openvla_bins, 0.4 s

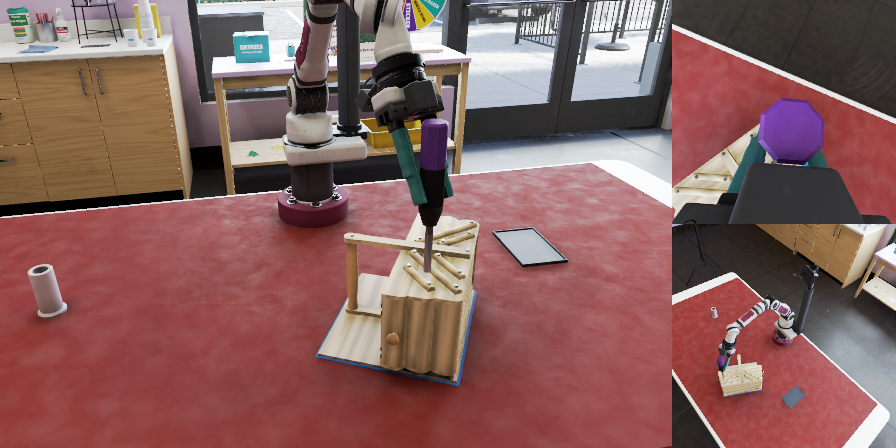R 123 -41 703, 26 96 -2, -87 23 -43, 31. Camera 570, -2 -89 -45

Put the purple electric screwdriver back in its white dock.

74 98 131 123 146 135 0
